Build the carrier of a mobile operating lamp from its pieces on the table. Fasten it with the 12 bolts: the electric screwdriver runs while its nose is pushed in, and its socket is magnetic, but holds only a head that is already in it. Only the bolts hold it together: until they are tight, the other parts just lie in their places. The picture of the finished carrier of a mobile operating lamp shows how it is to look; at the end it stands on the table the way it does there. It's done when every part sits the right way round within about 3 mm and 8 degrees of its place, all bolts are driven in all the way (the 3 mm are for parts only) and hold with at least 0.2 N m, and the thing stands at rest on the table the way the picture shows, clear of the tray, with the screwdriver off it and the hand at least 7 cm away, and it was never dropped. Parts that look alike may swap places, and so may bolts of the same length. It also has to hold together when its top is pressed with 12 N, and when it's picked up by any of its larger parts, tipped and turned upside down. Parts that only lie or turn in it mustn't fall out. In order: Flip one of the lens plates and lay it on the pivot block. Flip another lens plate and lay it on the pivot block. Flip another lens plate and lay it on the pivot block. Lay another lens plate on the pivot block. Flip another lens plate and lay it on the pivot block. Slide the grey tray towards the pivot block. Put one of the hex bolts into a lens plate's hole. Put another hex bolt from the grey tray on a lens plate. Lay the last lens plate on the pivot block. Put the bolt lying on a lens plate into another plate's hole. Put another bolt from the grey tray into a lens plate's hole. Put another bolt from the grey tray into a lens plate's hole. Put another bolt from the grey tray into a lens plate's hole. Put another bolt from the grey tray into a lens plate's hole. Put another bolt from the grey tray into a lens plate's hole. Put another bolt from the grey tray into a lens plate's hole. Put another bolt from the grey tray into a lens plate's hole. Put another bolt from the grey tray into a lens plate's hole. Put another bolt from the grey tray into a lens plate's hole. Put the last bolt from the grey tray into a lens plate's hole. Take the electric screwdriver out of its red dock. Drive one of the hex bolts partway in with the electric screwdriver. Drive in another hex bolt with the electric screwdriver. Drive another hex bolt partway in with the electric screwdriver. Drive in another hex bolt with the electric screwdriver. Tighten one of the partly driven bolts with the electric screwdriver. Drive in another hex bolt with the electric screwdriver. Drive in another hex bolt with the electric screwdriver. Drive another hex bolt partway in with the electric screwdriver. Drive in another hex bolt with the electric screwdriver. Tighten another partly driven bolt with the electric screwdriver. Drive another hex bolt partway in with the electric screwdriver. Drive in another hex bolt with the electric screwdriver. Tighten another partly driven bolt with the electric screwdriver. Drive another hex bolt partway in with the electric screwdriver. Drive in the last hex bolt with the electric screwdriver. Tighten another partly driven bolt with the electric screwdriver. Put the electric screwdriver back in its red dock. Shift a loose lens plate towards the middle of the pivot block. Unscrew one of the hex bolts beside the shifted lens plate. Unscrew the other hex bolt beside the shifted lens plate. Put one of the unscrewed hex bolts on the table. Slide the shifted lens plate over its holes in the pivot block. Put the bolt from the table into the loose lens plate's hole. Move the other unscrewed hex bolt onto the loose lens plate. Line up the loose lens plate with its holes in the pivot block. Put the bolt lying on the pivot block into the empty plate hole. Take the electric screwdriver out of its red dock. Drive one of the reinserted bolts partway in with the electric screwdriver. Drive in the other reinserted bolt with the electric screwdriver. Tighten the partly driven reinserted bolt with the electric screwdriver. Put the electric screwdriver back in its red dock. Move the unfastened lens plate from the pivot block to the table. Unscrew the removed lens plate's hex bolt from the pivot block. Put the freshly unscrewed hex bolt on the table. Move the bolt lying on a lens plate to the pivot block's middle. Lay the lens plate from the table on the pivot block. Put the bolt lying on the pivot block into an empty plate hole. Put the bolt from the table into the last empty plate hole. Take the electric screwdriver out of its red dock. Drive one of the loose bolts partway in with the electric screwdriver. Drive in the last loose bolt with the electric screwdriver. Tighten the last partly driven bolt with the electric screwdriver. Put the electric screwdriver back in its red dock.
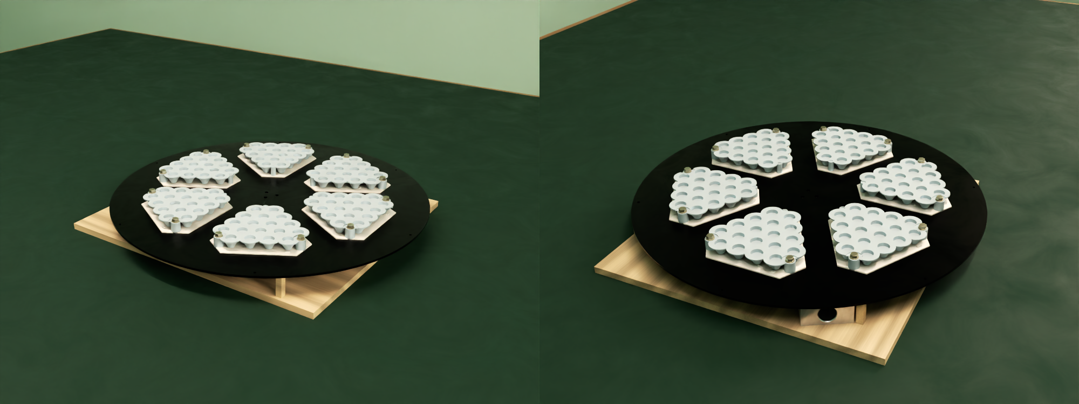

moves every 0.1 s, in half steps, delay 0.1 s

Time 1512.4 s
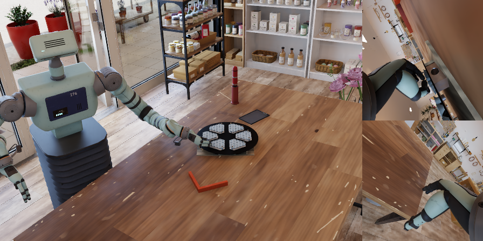C529 R336717522502600499568498427081t513489603i518587605m503589605e248683557 L519743627588536531464508593000t514469590i516453592m505463563e436735700

hold
hold
hold
hold
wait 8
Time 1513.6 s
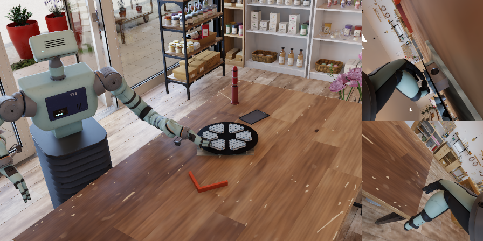C529 R336717522502600499568498427081t513489603i518587605m503589605e248683557 L519743627588536531464508593000t514469590i516453592m505463563e436735700

hold
hold
hold
hold
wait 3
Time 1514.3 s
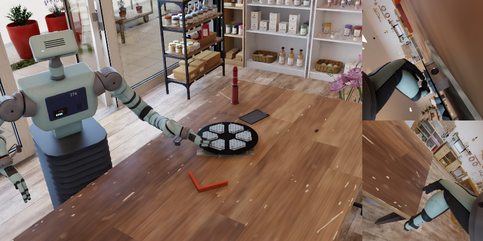C529 R336717522502600499568498427081t513489603i518587605m503589605e248683557 L519743627588536531464508593000t514469590i516453592m505463563e436735700

hold
hold
hold
hold
hold
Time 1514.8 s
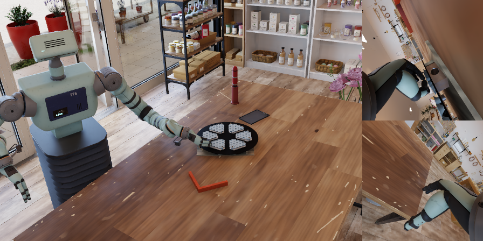C529 R336717522502600499568498427081t513489603i518587605m503589605e248683557 L519743627588536531464508593000t514469590i516453592m505463563e436735700

hold
hold
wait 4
Lt500504500i499496500
L499496501
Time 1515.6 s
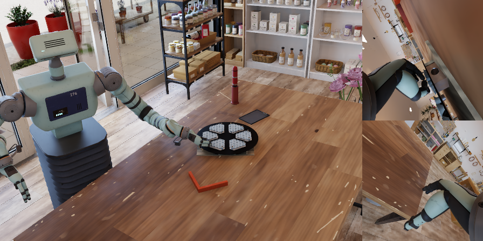C529 R336717522502600499568498427081t513489603i518587605m503589605e248683557 L519743627588536531464508593000t514469590i515452592m505463563e436735700

L499494501t500504500
hold
L499496501i500499500
L496496501
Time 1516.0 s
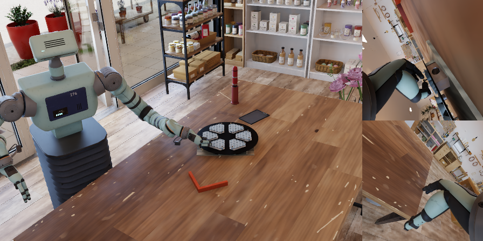C529 R336717522502600499568498427081t513489603i518587605m503589605e248683557 L519742627588536531464508593004t514473590i515449592m505463563e436735700

L492488500
L487478498
L486464497
L483450497
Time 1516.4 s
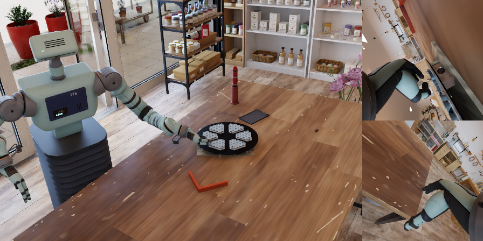C529 R336717522502600499568498427081t513489603i518587605m503589605e248683557 L517738626588536531464508593005t514473590i515448592m505463563e436735700

L484446496
L493456496
L497472497
hold
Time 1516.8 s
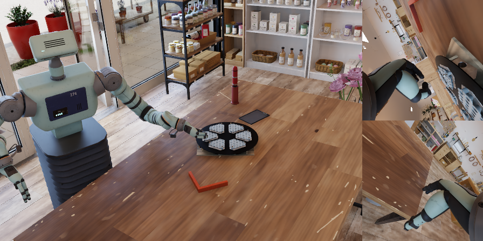C529 R336717522502600499568498427081t513489603i518587605m503589605e248683557 L515729625588536531464508593005t514473590i515448592m505463563e437734698

hold
hold
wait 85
Le514488509
Le536464526
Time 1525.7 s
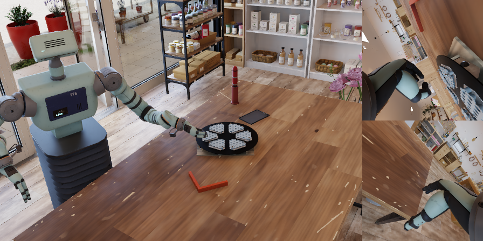C529 R336717522502600499568498427081t513489603i518587605m503589605e248683557 L514729625588536531464508593005t514473590i515448592m505463563e439733699

L500496503e555444536
Le560434533
Le559430526
Le558426519
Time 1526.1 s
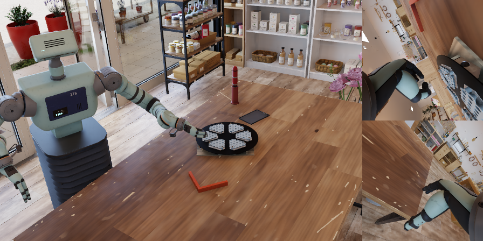C529 R336717522502600499568498427081t513489603i518587605m503589605e248683557 L514729625588535531464508593005t514473590i515448592m505463563e451719706

Le555426510
Le535448505
hold
hold
